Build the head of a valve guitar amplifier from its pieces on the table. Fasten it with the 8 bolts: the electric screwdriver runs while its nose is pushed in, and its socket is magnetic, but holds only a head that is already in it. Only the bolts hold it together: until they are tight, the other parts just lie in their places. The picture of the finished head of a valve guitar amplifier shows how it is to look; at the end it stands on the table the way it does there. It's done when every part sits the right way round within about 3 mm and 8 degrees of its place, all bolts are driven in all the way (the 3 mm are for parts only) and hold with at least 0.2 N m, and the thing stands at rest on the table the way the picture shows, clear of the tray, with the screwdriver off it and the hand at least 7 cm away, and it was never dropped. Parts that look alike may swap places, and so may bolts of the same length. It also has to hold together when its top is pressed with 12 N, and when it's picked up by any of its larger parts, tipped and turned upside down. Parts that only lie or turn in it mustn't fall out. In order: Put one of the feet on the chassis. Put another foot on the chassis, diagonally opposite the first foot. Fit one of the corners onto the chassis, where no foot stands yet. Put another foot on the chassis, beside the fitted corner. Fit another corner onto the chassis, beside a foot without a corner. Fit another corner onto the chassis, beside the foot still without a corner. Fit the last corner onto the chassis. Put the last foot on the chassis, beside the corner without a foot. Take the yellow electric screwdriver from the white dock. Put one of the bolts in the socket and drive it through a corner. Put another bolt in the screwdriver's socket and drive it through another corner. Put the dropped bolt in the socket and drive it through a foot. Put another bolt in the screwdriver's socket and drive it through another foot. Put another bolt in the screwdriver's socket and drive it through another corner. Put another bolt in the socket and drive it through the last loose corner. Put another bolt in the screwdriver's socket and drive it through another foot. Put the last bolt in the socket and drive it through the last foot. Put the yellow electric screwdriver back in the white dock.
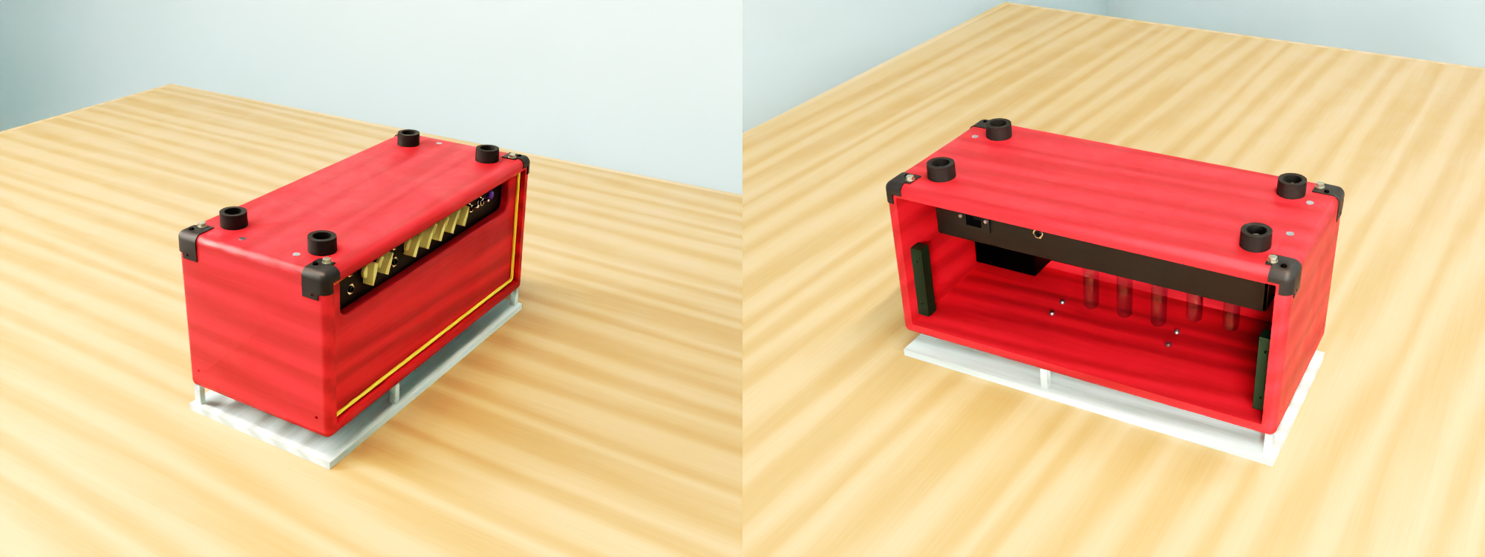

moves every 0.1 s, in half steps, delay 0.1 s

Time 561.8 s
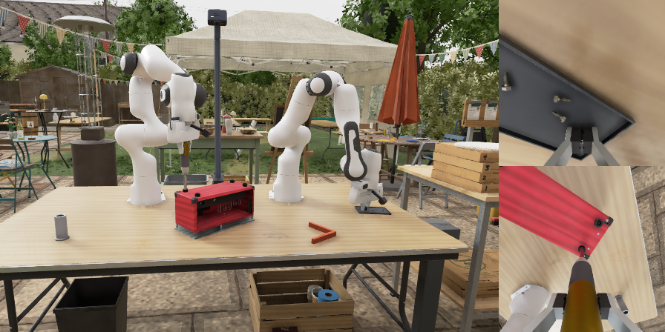C511 R437552576502600498474499403034e373465672 L639629645496600504415499447003e585481653

hold
hold
hold
hold
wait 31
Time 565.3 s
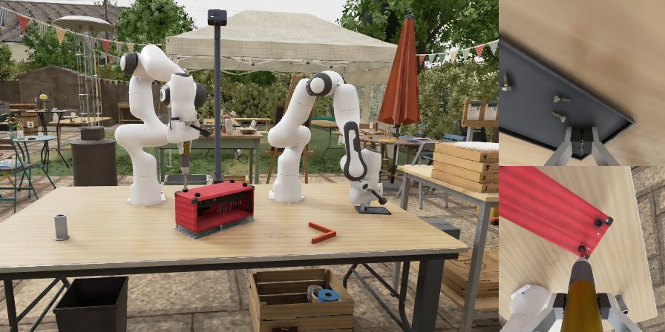C511 R437552576502600498474499403034e373465672 L639629645496600504415499447003e585481653

hold
hold
hold
hold
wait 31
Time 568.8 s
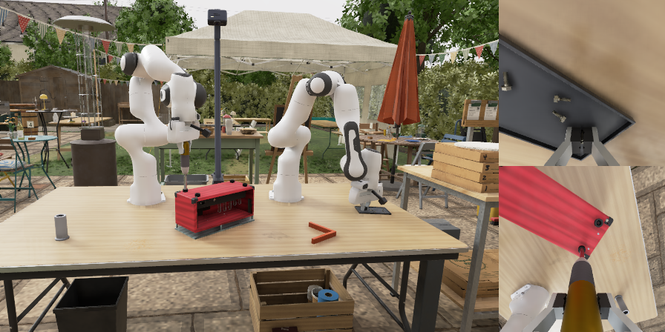C511 R437552576502600498474499403034e373465672 L639629645496600504415499447003e585481653

hold
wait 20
R500508504 L500490500
R502494504 L498476500
R509470507 L493458491500498502500
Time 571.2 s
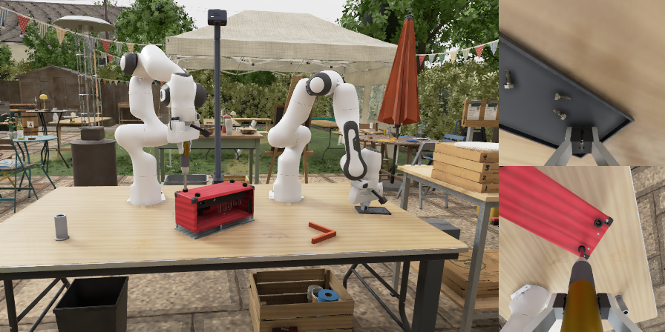C511 R437552576502600498474498403034e373465672 L639627645497600504415499447003e585480653

R525454510504502498500 L482448480500494504500
R555446513504504496500 L462446460495488510500
R579454516502508498500 L441452442492480517500
R597466519500510500500 L432460431491470527500
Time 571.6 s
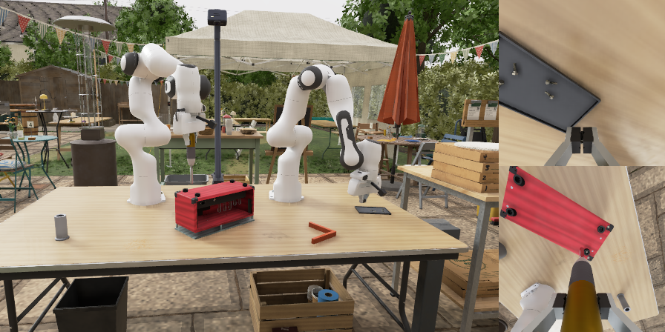C511 R445543578503600500472501404034e373465673 L633617639491600501419493442003e576474660

R598472521498514500500 L429466427488462537500
R600478522500516500500 L429470425490458543500
R602478524500516500500 L429470425492456545500
R602480526500516500500 L425472427495458548500
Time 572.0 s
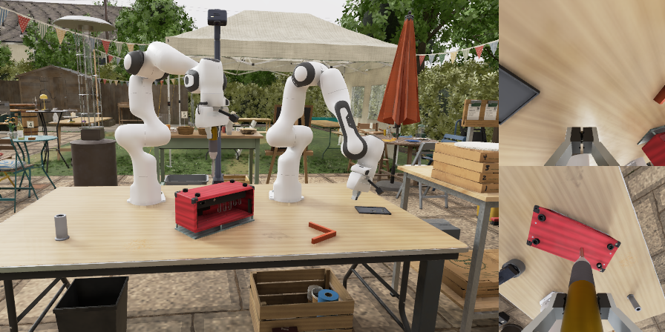C511 R467538583502600499461500408034e379465666 L618610623467594488444470423003e570470666

R602478528500516498500 L420470430497458550500
R598478523500516498500 L415470440499460552500
R596478521500516498500 L412468451501462554500
R597480519500516498500 L409464463505466557500
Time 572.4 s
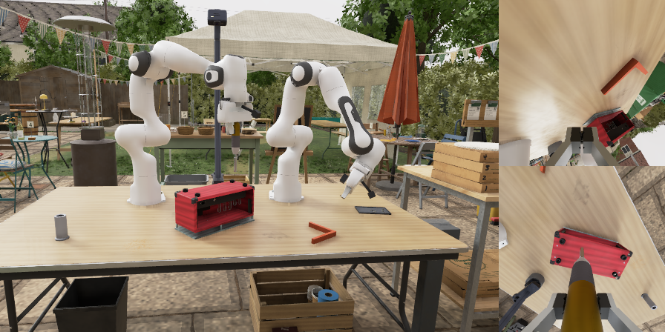C511 R488533588502600499449500414034e386466656 L600603610442577473484457411003e569470665

R598482521500516498500 L407458469507468557500
R596484521500518498500 L404458479509472557500
R596484525500516500500 L401460489510474559500
R598486523500516500500 L402462497512478561500
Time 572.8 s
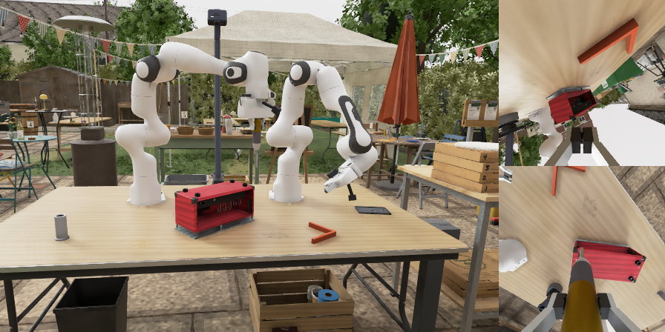C511 R509530593502600499438500422034e397471643 L580595604423551461521464409003e568469666

R602490522500514498500 L404462499512480561500
R597496519500510498500 L404462497513484557500
R589502519498508498500 L402464495511490553500
R565514514 L407468489508494541500
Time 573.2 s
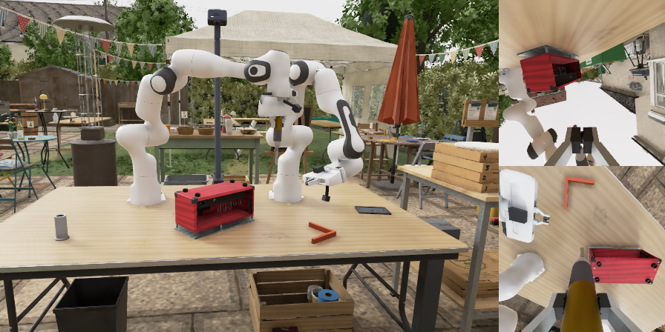C511 R530528598502600499431500428034e413481634 L559587604414521453545487412003e567469666

R541526510 L413474484507496529500
R518524504500500498500 L429480481504498516500
R506516501 L447490485
R500506498 L467496489
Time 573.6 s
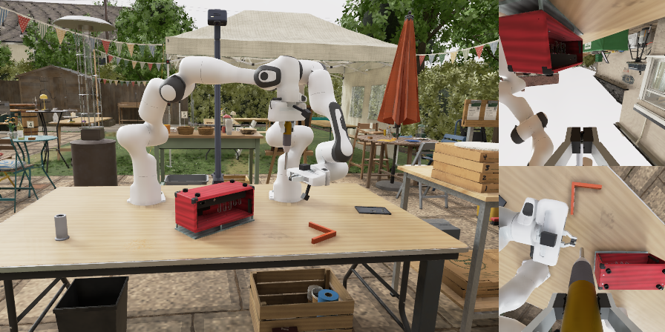C511 R538533600502600498430500429034e421489632 L542582600413507452548500412003e563468666

R498502498 L481498490
R498500500 L491500493
L494500495
hold
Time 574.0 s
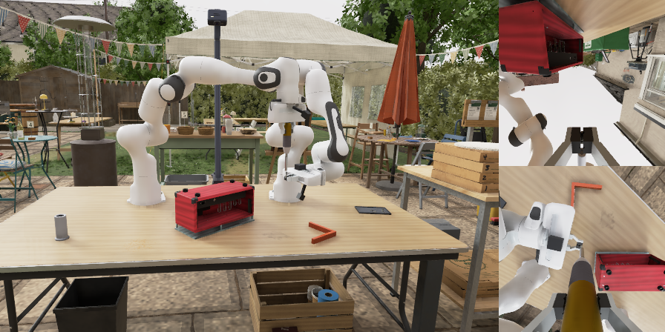C511 R538534599502600498430501429034e421488632 L538582599413507452548500412003e561468666

hold
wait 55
R500504500
R500512498
R500516498
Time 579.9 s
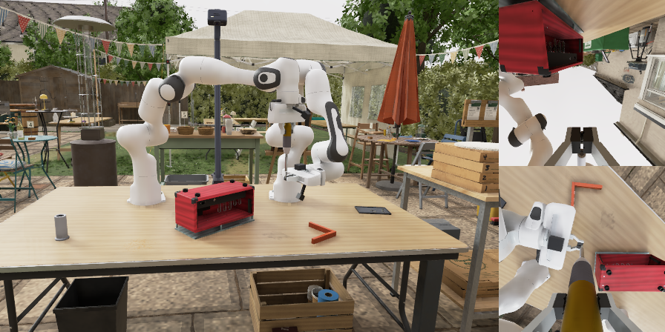C511 R538535599502600498430501429034e421488632 L538582598413507452548500412003e561468666

R498516498
R498514500
R498508500 L500498500
R498506500
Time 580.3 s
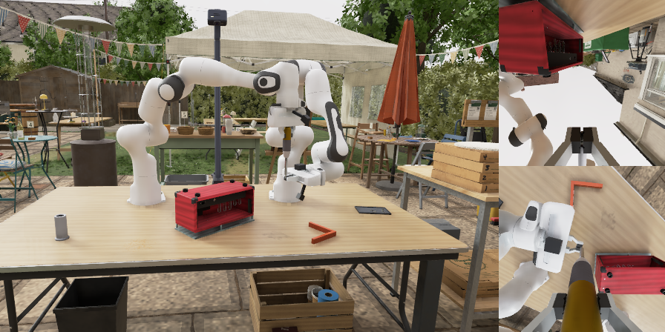C511 R537539599502600498430501429034e420488631 L538582598413507452548500412003e561468666

R498508500
R498510500
R500512500
R500512500
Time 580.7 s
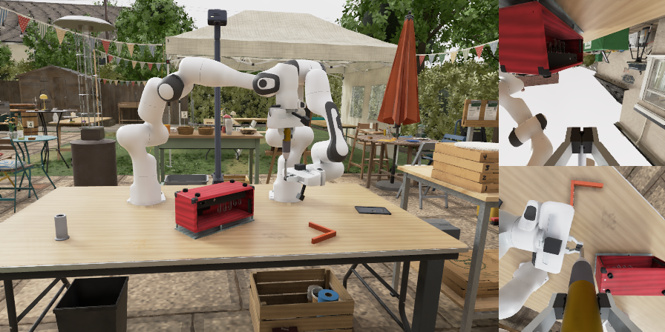C511 R537540599503600498430501429034e420488631 L538582599413507452548500412003e561468666

R500512500
R498510498
hold
hold
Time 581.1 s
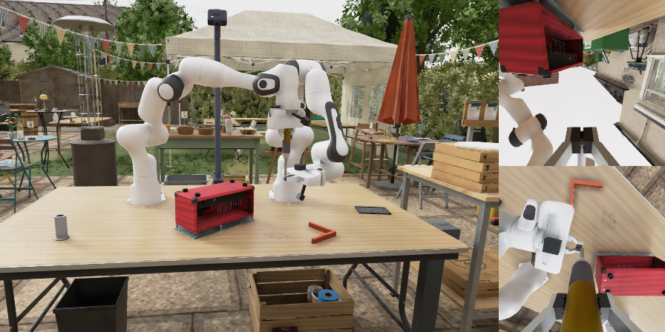C511 R537540599503600499430501429034e420488631 L538582598413507452548500412003e561468666

R500508496500500502490
R502506498498500500490
R500506500498500500490
R500506500498500500490 L500498500500500502497
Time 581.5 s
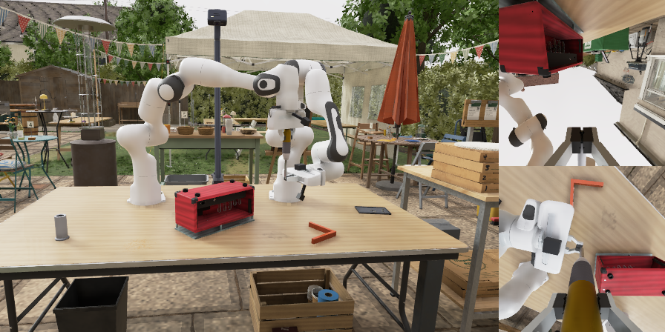C511 R537540599502600499430501429034e420488631 L538582598413507452548500412003e561468666

hold
hold
R500506498 L500496500498500500508
R500504498 L500498500500500500508
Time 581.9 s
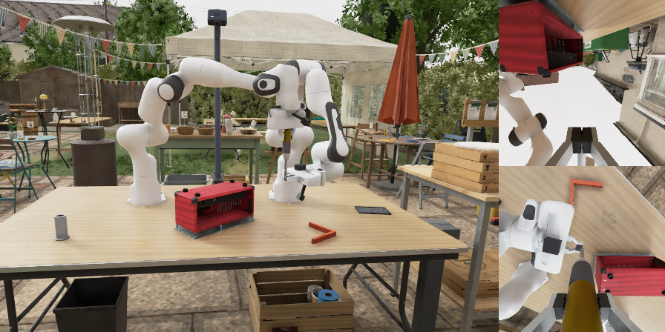C511 R537540599502600499430501429034e420488631 L538582598413507452548500412001e561468665

R500500498 L498498500500500500490
R500498498
L500498500500500500508
L500498502500500500490
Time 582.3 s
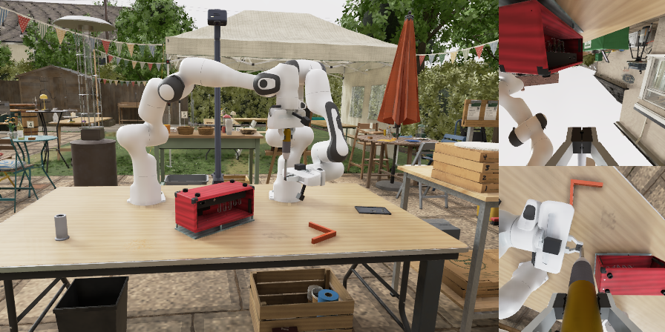C511 R537540599502600499430500429034e420488631 L538582598413507452548500412001e561468665

hold
L500498500500500500508
hold
hold
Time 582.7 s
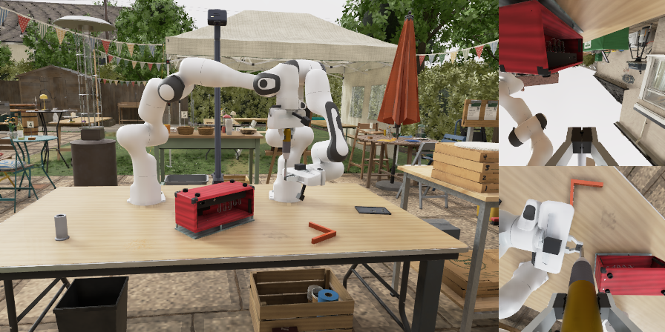C511 R537540599502600499430501429034e420488631 L538582598413507452548500413001e561468666

L500500500500500500490
L500498500500500500508
L500498502
hold
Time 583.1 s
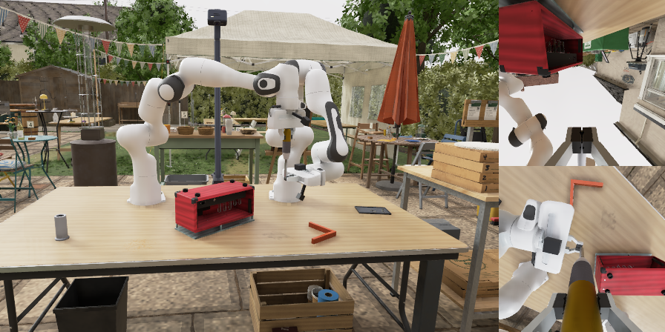C511 R537540599502600499430501429034e420488631 L538582598413507452548500413002e561468666

hold
hold
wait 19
L500500500500500500514
L500500500500500500512
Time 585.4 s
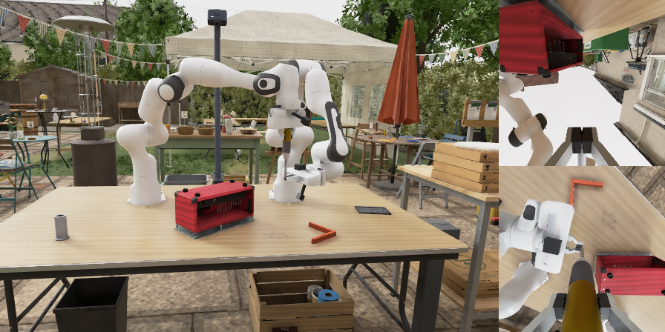C511 R537540599502600499430501429034e420488631 L538582598413507452548500413002e561468666

hold
hold
R500496502 L504498500
R500486502 L511498507
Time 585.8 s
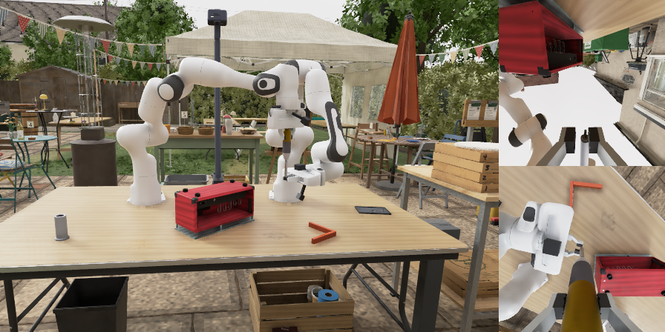C511 R537540598503600498430500429034e420488631 L538582598413507452548500412014e561468666

R496472500 L525498514498500500497
R481458492 L542498520
R460456482 L560500524498502496500
R435468468 L578508528493502485500
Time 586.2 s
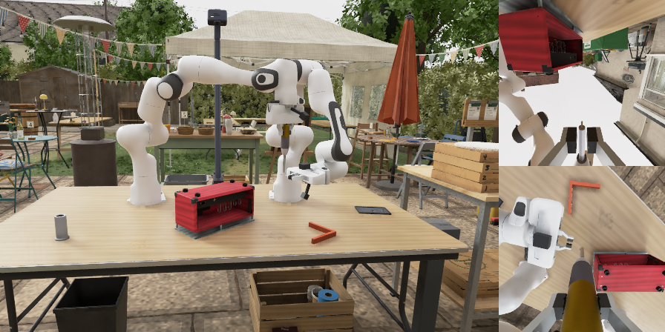C511 R534534597502600498430500429034e419487632 L544581602413507452548499413011e563468667

R416484458 L589518531488504475500
R406494453 L591526531485508462500
R404500455 L590530527480512454503
R407502459 L588528524479514448500
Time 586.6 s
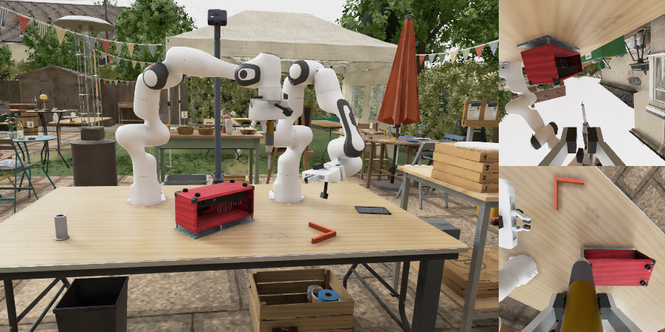C511 R517532589503600498430501429034e406477635 L563585608414521454543480412011e566468670

R409504459 L586528524479518444500
R407506459 L584530524479522444497
R403508459 L582532524479524446500
R403504461 L586530526481528446500
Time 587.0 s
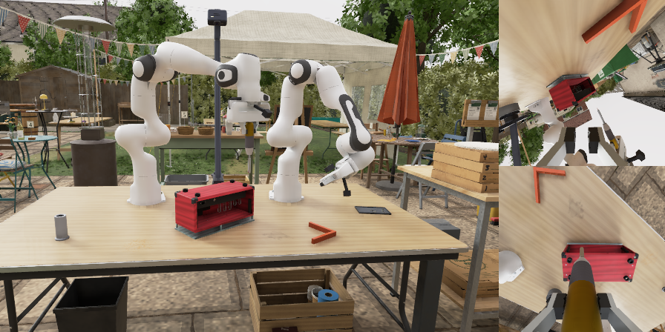C511 R497533580503600498430501429034e395470643 L582591613421547460517453413011e567467673

R405502461 L588526528483530446500
R408502457 L588526528487532449500
R406506455 L586526528489536451500
R408508457 L586526528489538451500
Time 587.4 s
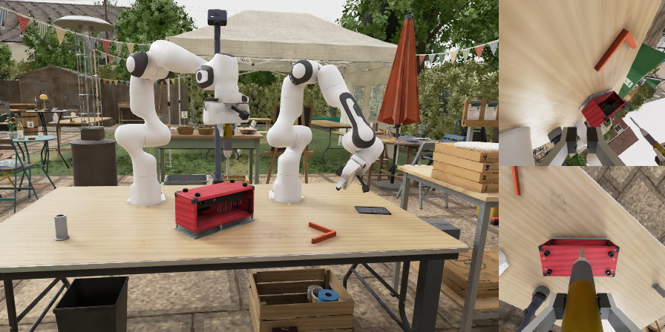C511 R476535571503600498430501429034e387467651 L600597619435570469477444421011e568467674

R411510461 L586526528491540451503
R417514464 L586528526494542453500
R425520467 L586530526496544455500
R448528477 L584528524500546458497
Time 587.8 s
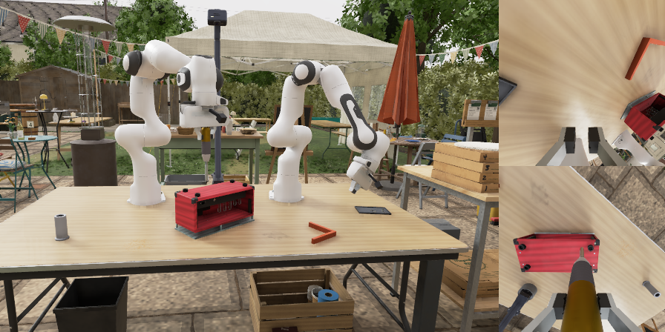C511 R458538562503600498430501429034e382465655 L619602625455587481437453438014e570468672

R469530489 L586524522502546458500
R486526497 L588524521504548458500
R496516500 L590526521508548461496
R502508502502500500500 L592530523509546465500
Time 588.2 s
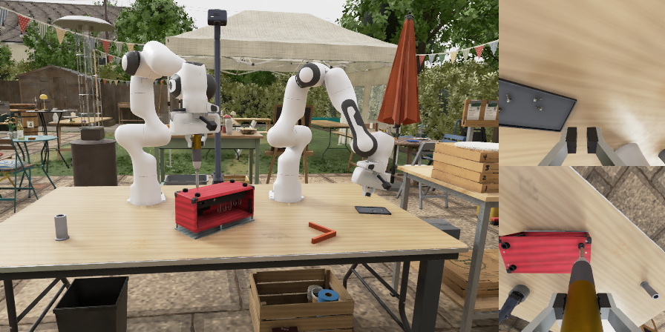C511 R451544560503600498430500429034e381465656 L637607630478597494409477465010e574471666

R502502502 L592534525511542471500
L584538524508532479500
L568540521506520484500
L547542517503510490500
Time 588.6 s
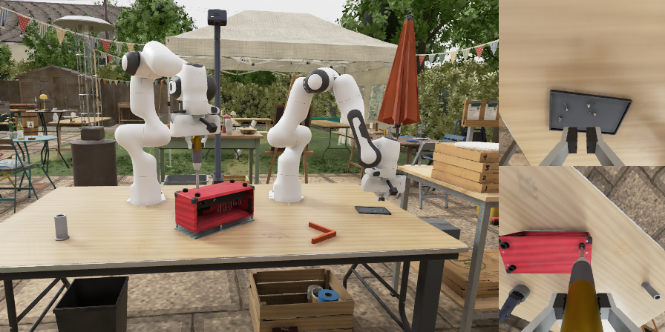C511 R452545560503600499430501429034e381465655 L655615636495600504401496491010e582477658

L527538507503506494500
L512528501
L504516500
L500508500
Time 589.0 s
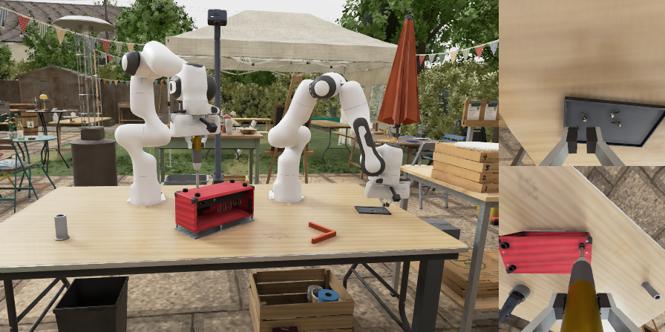C511 R452545560503600499430501429034e381465655 L661621637499600506400499495010e588483653

hold
L498502500
L498502500
hold
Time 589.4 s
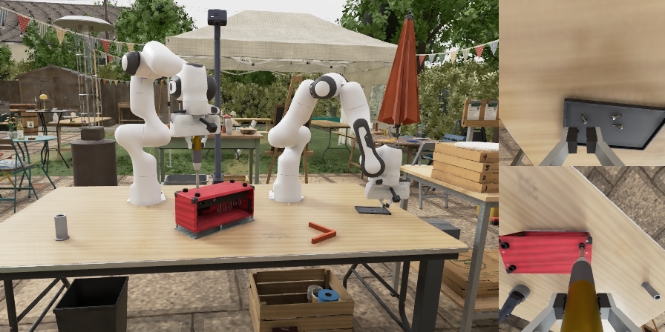C511 R452545560503600499430501429034e381465655 L660622637499600506400500494010e589483652

hold
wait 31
R500504500
R500508500
R498510502
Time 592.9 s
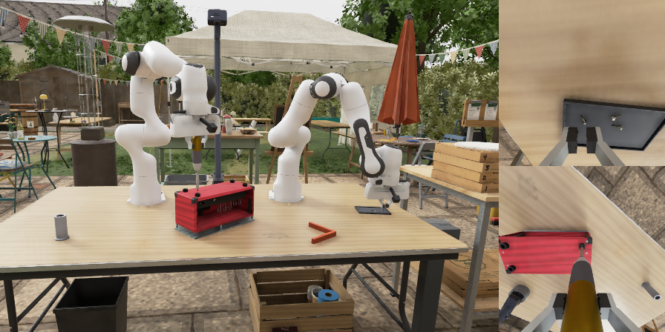C511 R452546560503600499430501429034e381465655 L660622637499600506400500494010e589483652

R500510502
R500508500
R500506498
R500504498
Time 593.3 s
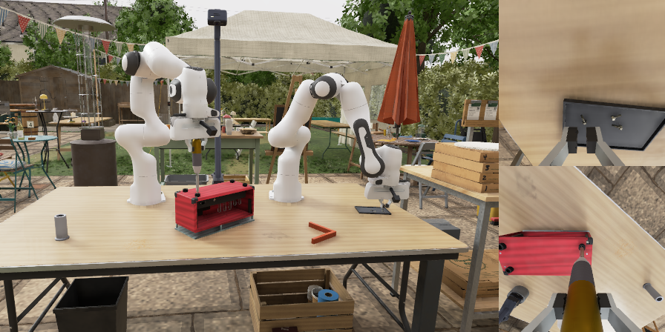C511 R452548560503600499430501429034e382465654 L660622637499600506400500494010e589483652

R500508500
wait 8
R500502500
R500498500
R500498502
hold
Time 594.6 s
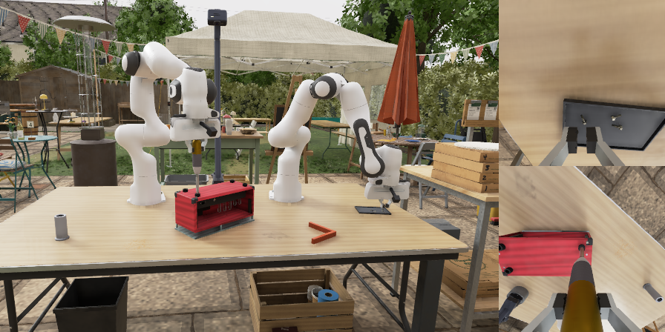C511 R452549560502600499430501429034e382465654 L660622637499600506400500494010e589483652

R500500502
R498502500
R500502500
R500500500
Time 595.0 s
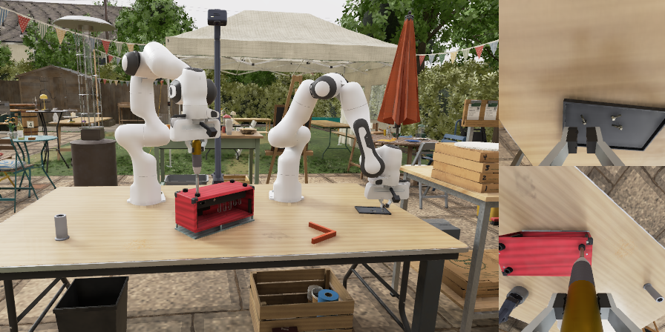C511 R451549560502600499430501429034e382465654 L660622637499600506400500494010e589483652

hold
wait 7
R502500500
R502502500
R500504502
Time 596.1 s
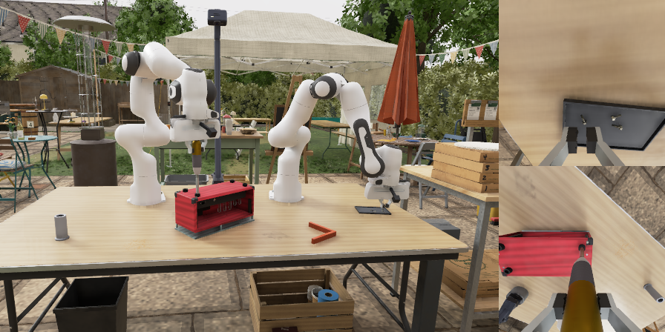C511 R452549560503600499430501429034e382465654 L660622637499600506400500494010e589483652

hold
R500498500
hold
hold
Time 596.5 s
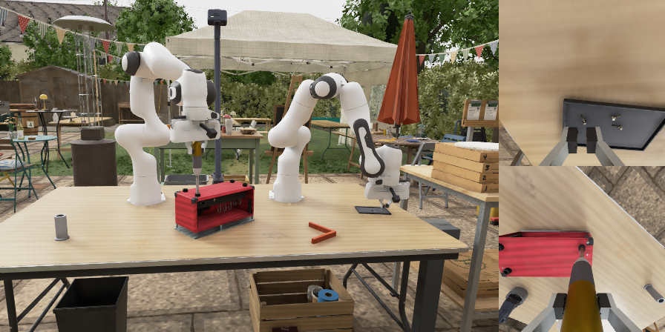C511 R452550561503600499430501429034e382465654 L660622637499600506400500494010e589483652

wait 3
R500500500
R500504500
R500508500
R500512500
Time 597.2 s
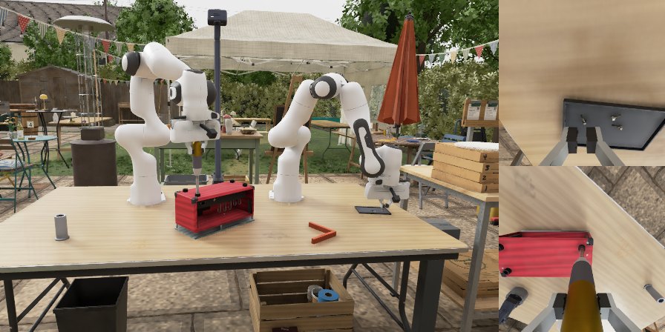C511 R452550561502600499430501429034e382465654 L660622637499600506400500494010e589483652

hold
R500510500
hold
R500510502
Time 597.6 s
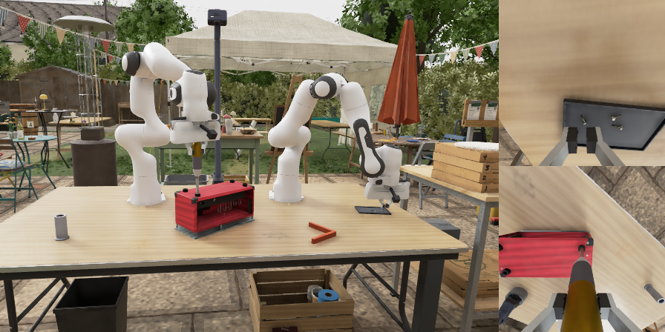C511 R452551560502600499430501429034e382465653 L660622637499600506400500494010e589483652

R500510502
R500512500
R500512500
hold
